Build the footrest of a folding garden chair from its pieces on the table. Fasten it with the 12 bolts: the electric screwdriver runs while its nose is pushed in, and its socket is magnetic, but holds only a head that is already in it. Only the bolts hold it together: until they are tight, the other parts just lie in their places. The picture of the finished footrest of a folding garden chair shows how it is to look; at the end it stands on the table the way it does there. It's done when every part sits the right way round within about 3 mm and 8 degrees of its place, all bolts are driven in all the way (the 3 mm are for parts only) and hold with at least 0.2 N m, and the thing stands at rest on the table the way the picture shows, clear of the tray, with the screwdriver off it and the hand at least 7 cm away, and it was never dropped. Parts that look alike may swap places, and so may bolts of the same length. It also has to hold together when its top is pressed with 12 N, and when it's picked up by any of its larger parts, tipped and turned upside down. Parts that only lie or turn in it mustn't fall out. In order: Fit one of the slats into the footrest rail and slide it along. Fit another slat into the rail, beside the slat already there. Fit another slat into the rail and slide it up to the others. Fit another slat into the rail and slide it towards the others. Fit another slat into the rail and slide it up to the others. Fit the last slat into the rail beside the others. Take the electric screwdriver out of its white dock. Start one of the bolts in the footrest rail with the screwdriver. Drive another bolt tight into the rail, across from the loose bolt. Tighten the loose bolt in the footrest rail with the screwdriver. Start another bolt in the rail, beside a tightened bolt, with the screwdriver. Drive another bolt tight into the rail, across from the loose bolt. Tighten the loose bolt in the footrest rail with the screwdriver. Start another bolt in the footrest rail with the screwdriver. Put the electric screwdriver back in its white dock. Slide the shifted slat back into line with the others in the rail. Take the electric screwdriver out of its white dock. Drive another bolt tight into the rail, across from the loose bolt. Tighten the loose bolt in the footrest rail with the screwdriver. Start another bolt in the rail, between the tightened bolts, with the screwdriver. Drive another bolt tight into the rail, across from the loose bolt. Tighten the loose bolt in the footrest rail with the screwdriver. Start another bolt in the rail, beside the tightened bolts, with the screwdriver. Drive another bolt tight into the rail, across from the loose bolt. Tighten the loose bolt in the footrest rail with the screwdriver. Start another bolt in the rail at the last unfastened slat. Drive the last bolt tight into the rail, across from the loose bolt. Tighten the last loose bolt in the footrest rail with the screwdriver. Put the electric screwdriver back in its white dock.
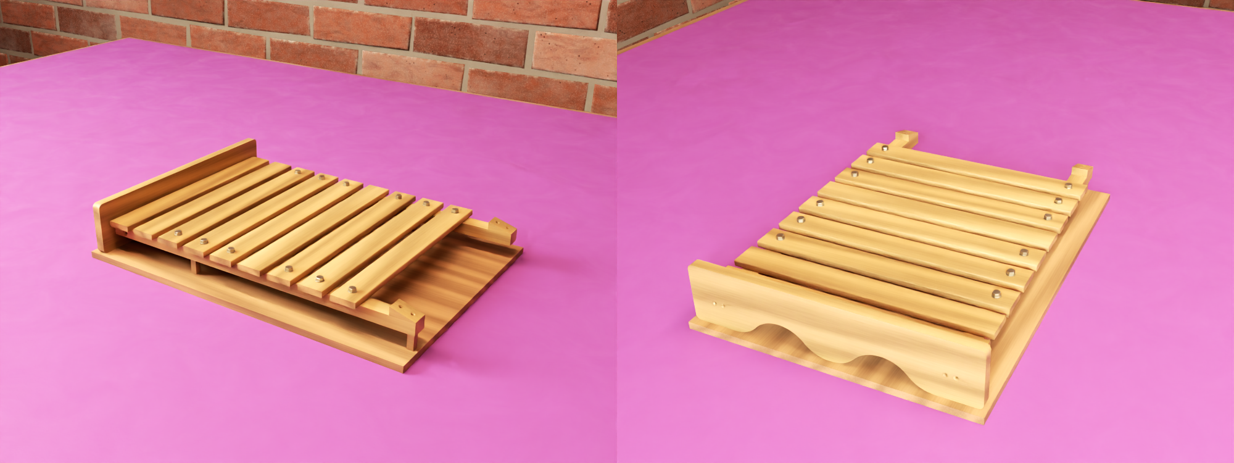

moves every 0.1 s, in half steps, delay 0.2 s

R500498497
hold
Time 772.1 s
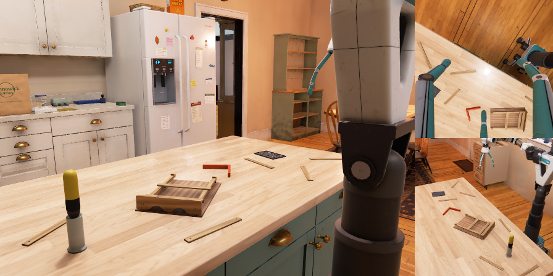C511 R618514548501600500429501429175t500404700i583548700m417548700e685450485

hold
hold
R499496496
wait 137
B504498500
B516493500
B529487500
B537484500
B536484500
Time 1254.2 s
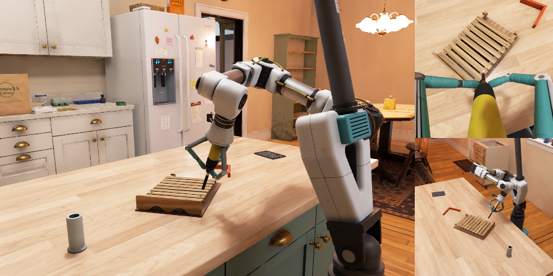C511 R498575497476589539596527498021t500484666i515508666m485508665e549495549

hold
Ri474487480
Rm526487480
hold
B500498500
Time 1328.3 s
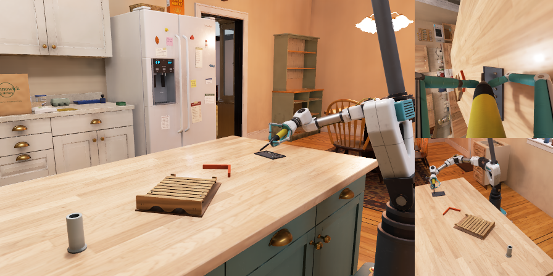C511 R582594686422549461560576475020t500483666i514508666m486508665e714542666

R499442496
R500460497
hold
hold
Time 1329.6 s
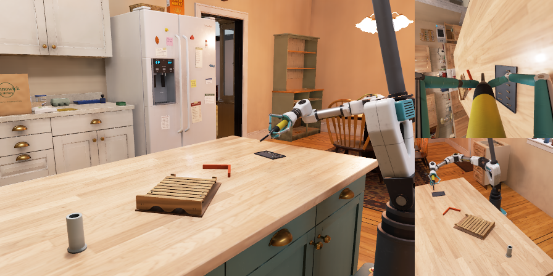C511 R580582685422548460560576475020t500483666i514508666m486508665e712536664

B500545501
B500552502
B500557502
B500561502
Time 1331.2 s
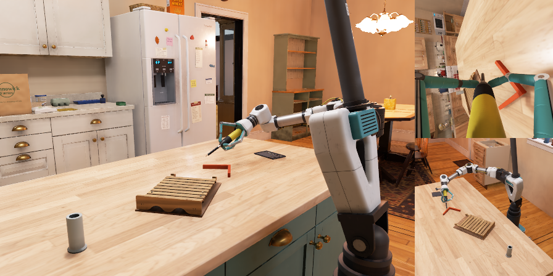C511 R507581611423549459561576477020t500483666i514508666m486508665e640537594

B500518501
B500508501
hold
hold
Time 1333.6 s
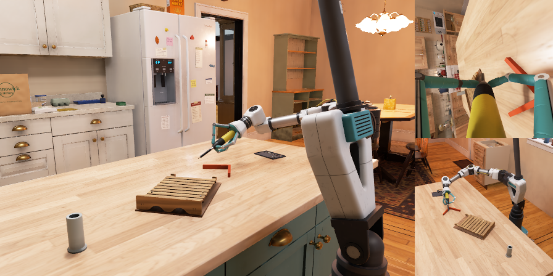C511 R501581605423549459561576477020t500483666i514508666m486508665e634537588

hold
hold
hold
hold
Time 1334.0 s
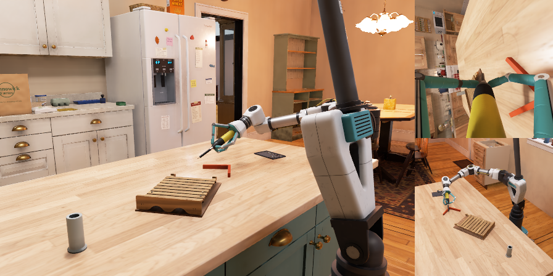C511 R501581605423549459561576477020t500483666i514508666m486508665e634536588

hold
hold
hold
hold
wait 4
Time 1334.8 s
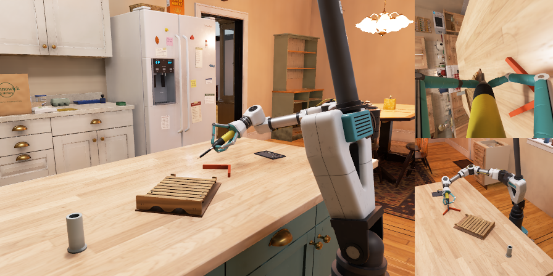C511 R501581605423549459561576477020t500483666i514508666m486508665e634537588

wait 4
R498488491505498496500
R488474476514496491500
R475458454525490487500
R457446426537484479500
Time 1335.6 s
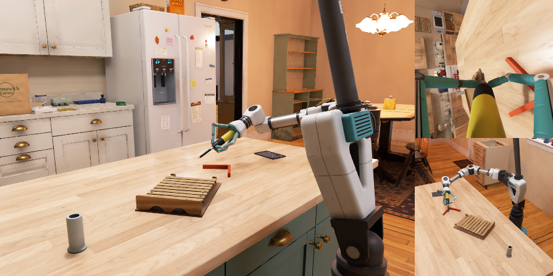C511 R500581604424551459562576479020t500483666i514508666m486508665e634535588

R446444407544480474500
R436452394545480473500e423412501
R433460387542480473500
R430468384540480473500
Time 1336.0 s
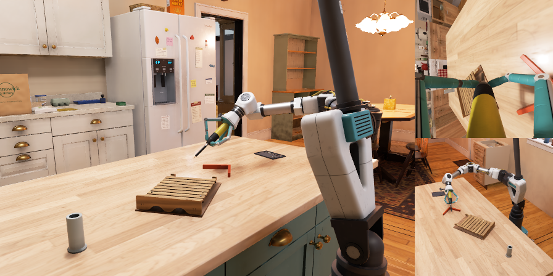C511 R493574591435568465572570502020t500483666i514508666m486508665e625524589

R429472382535478474500e387416482
R430476381534478475500
R430480381531478475500
R429478380529478476500e367426449
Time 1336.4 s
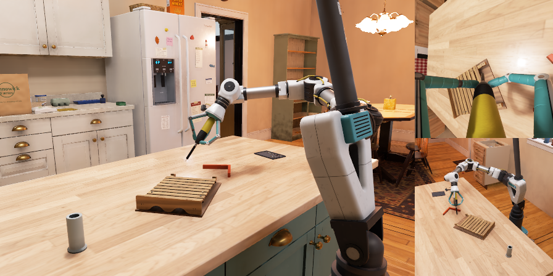C511 R482571572450583474579556525020t500483666i514508666m486508665e607509587

R428478375529476476500
R428488378528476474500
R424498379527474473500
R422500380528472471500e342468397
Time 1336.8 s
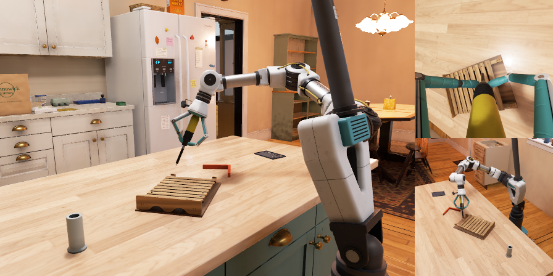C511 R471569553466592483581538544020t500483666i514508666m486508665e584497577

R424502379527470470500
R425510383527468467500
R431518394525470467500
R445522418521474472500e377532376
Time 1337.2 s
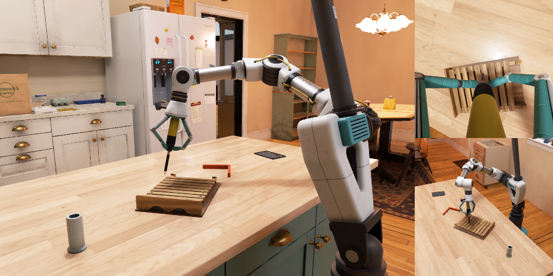C511 R459571534485599494577516562020t500483666i514508666m486508665e557492558

R464516444515482480500
R485506469510490490500
hold
R500502500
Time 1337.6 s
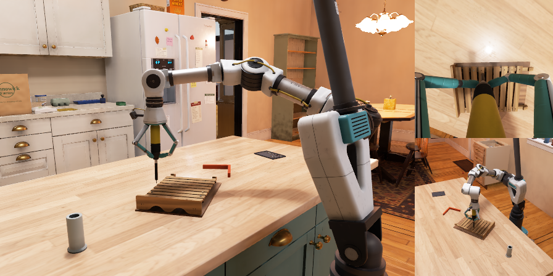C511 R452574523499600503570499572020t500483666i514508666m486508665e540496540

hold
hold
hold
hold
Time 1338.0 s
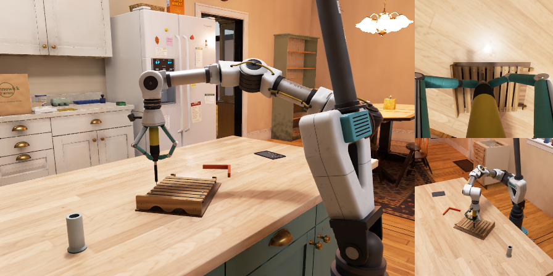C511 R452575524500600503569498572020t500483666i514508666m486508665e540497540

hold
hold
hold
hold
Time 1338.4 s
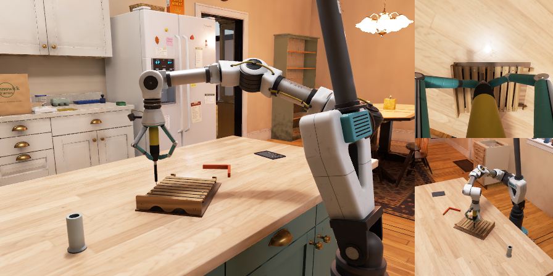C511 R452575524500600503569498572020t500483666i514508666m486508665e540497540

hold
hold
hold
hold
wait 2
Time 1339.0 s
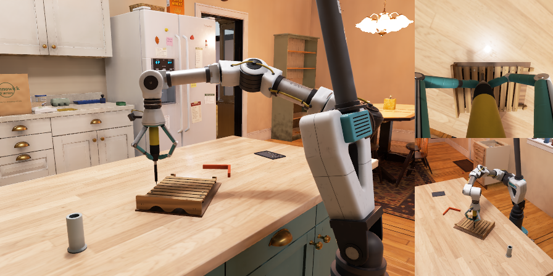C511 R452575524500600503569498572020t500483666i514508666m486508665e540497540

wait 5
Ri481488485
hold
R500498497
R499500498498498501500
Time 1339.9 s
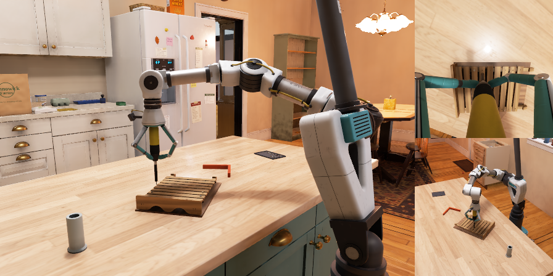C511 R452575524500600503569498572020t500483666i514508666m486508665e540497540

R497502500
R497504500t500522485
R499506498
R497506497
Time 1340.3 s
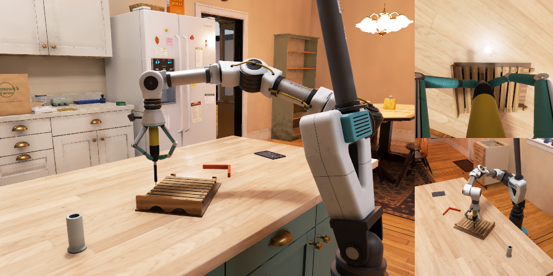C511 R451575524499600503569499573020t500483666i514507666m486508665e540497540

R497508497
R497508497
R497506497
R499504496
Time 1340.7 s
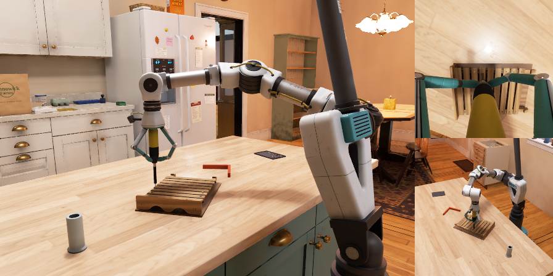C511 R451577524499600502569499573020t500483666i514507666m486508665e539499540

R499504496i480489485
R500504497
hold
R502500499
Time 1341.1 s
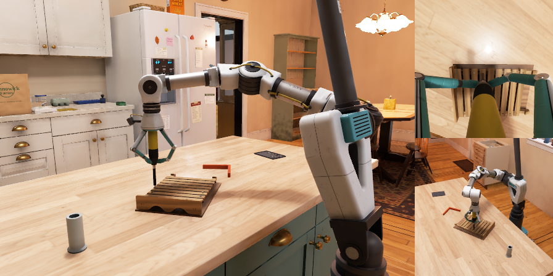C511 R450579524499600502569499573020t500483666i514507666m486508665e539499540

R503498497
R503498497
R503500497
hold
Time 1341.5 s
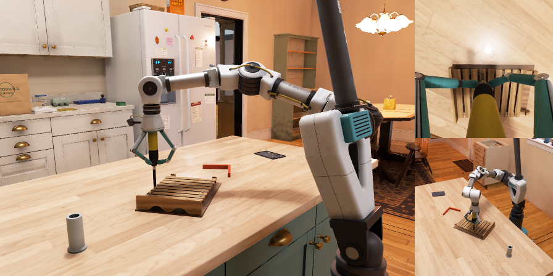C511 R451579524499600502569499573020t500483666i514508666m486508665e539500540

R500500497
R500500497
R500502497
hold
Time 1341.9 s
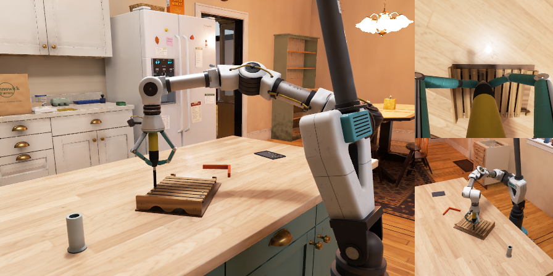C511 R451580524499600502569499573020t500483666i514508666m486508665e539500540

R500500497
R500500497
hold
R502500496
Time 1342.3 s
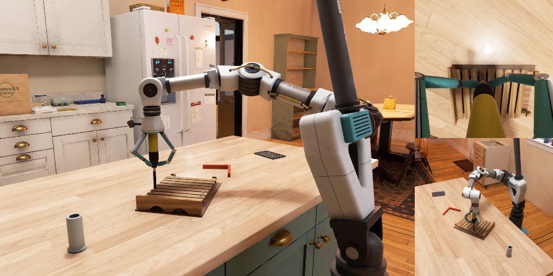C511 R451581524499600502569499573020t500483666i514508666m486508665e539500541

hold
R500500497
R500496497
hold
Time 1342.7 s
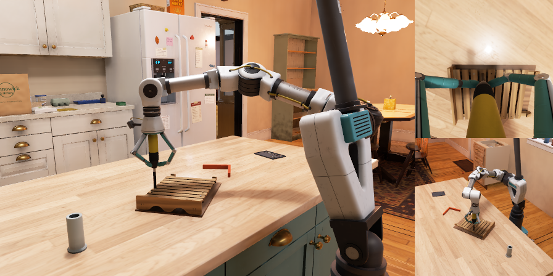C511 R451581524499600503569499573020t500483666i514508666m486508665e539500541

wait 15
R499498496
hold
R498498494
hold
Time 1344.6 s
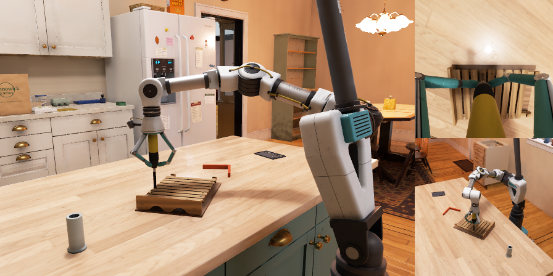C511 R450581524499600503569499573020t500484666i514508665m486508665e538501540

hold
hold
Rt500521486
R500496497
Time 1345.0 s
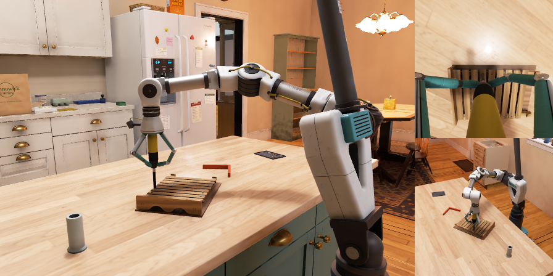C511 R450581524499600503569498573020t500484665i514508665m486508665e538501540

R502496499
Ri480488485
hold
hold
hold
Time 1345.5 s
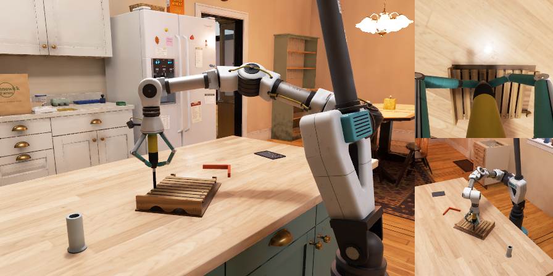C511 R450581524499600503569499573020t500483666i514508666m486508665e538501540

hold
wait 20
R500500497
R500504497
R500508497
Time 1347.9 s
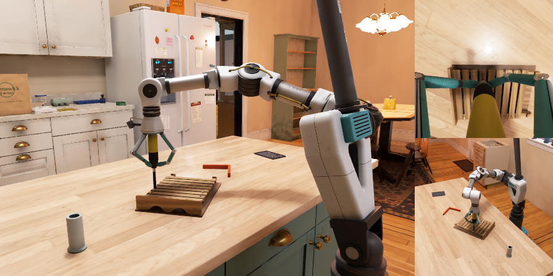C511 R450581524499600503569499573020t500484666i514508666m486508665e538501540

hold
R500508497
hold
hold
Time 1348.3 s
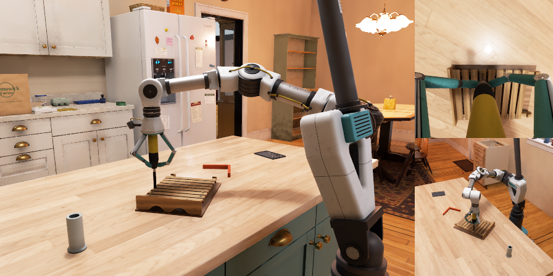C511 R450582524499600503569499573020t500484665i514508665m486508665e538501540

hold
hold
R500506497
hold
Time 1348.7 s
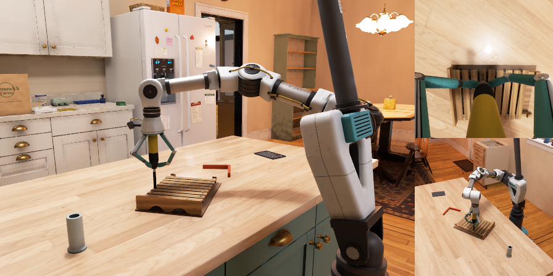C511 R450582524499600503569499573020t500484665i514508665m486508665e538501540

hold
hold
hold
hold
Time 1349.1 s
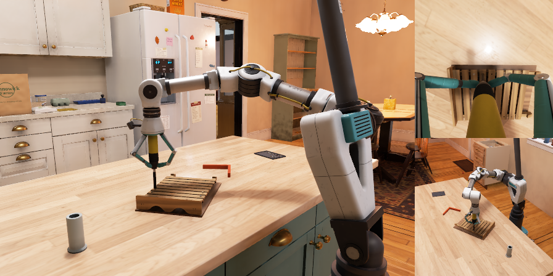C511 R450582524499600503569499573020t500484665i514508665m486508665e538501540

hold
hold
hold
hold
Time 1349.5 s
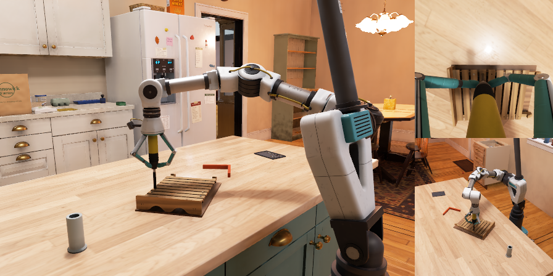C511 R450582524499600503569499573020t500484665i514508665m486508665e538501540

hold
Re493546516
hold
R500506497500502500500
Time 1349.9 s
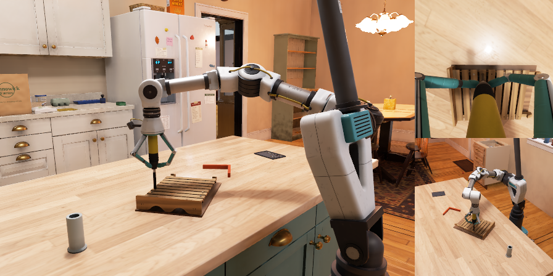C511 R450582524499600503568499573020t500484665i514508665m486508665e538502541

R500506497
R500506497500502500500
hold
R500506497
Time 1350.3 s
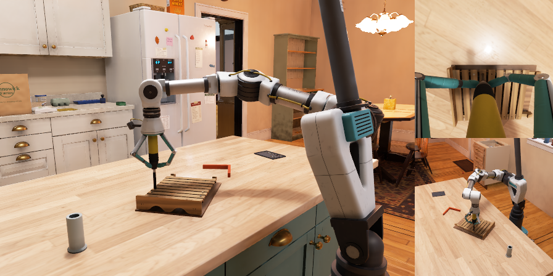C511 R450582524499600503569499572020t500484665i514508665m486508665e538506542

R500506497500502500500
hold
hold
hold
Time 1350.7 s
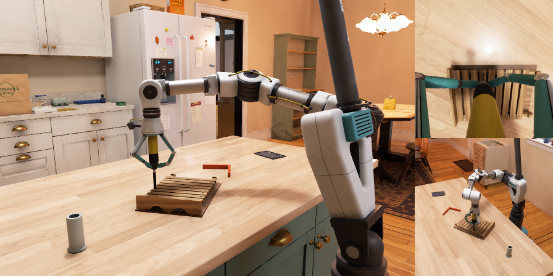C511 R450583524499600503570499572020t500484665i514508665m486508665e538506542

hold
R500506497500502500500
hold
hold
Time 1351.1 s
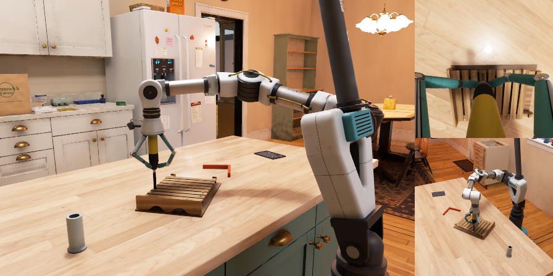C511 R450583524499600503570499571020t500484665i514508665m486508665e538506542

hold
hold
R500504497500502500500
hold
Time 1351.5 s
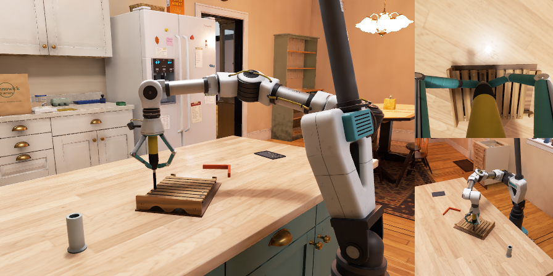C511 R450583524499600503571499571020t500484665i514508665m486508665e538506542

R500506497
hold
hold
R500504497500502500500
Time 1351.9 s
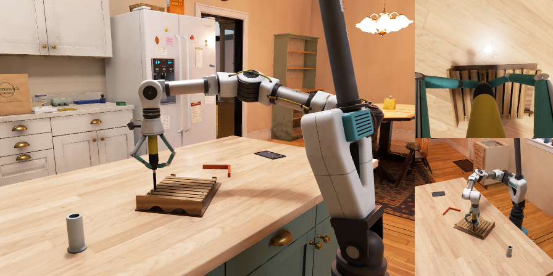C511 R450583524499600502571499570020t500484665i514508665m486508665e538506542

hold
R500506497
hold
hold
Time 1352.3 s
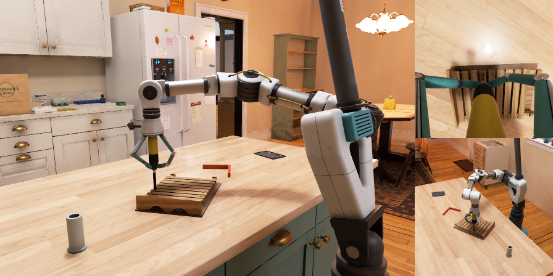C511 R450583524499600502572499570020t500484665i514508665m486508665e538506542

R499496498i478491485m522479479
Ri477492485
hold
Rm522479480
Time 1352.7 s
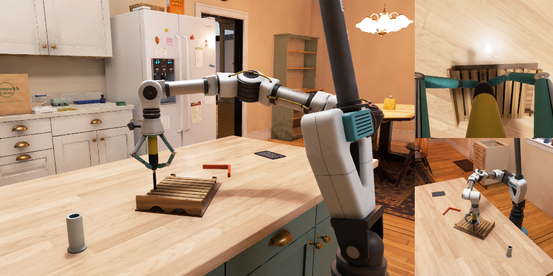C511 R450583524500600502572499570020t500483666i516506666m488509665e537506542

hold
Rm521479480
Ri478491485
hold
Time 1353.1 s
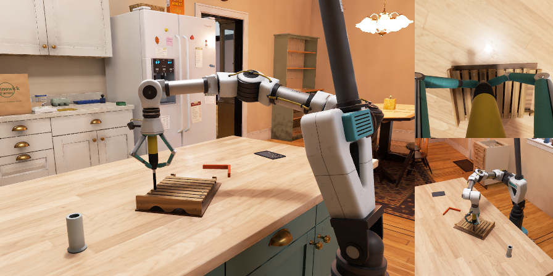C511 R450582524500600502572499570020t500483666i516506666m487509665e537506542

R500498497
hold
Ri478492485
hold
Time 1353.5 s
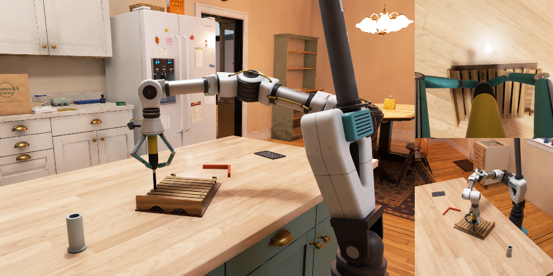C511 R450582524500600502572499570020t500483666i516506666m487509665e537506542

Rm521479480
hold
Ri477492485
hold
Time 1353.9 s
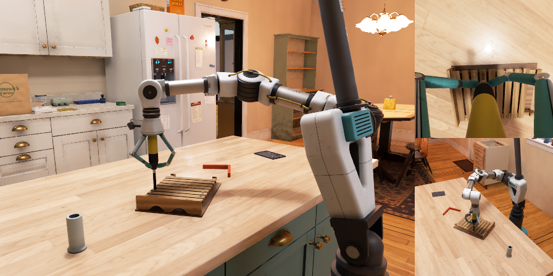C511 R450582524500600502572499570020t500483666i516507666m487509665e538506542

Rm521479480
hold
hold
hold
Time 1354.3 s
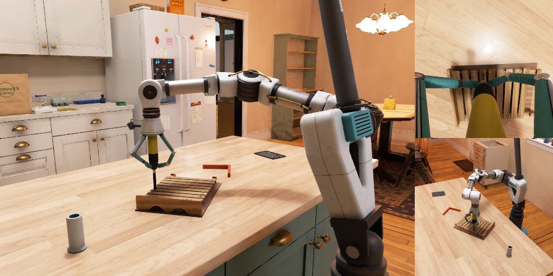C511 R450582524500600502572499570020t500483666i515507666m487508665e538506542

hold
R500502497
Rm521479480
R500504497
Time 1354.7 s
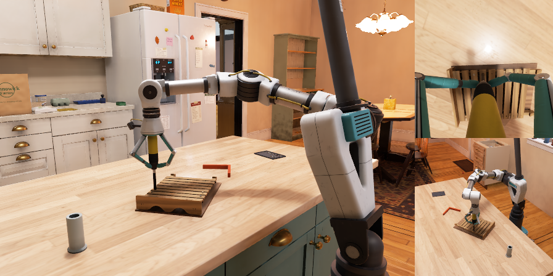C511 R450582524500600502572499570020t500483666i515508666m487508665e538506542

hold
R500506497500502500500
hold
hold
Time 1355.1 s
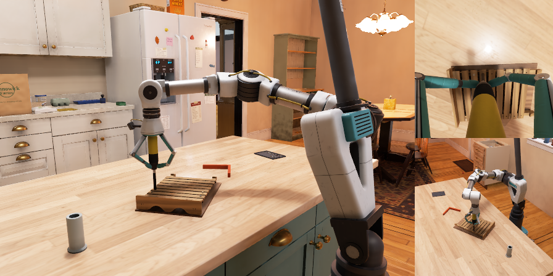C511 R450583524499600502572499570020t500484666i515508666m486508665e538506542

hold
R500504497
R500504497500502500500
R499506498m522478478
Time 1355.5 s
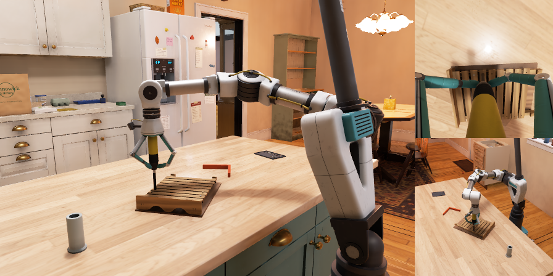C511 R450583524499600502572499569020t500484666i516507666m486508665e538506542

R500496497500500500500i476493484
Rm523480479
hold
hold
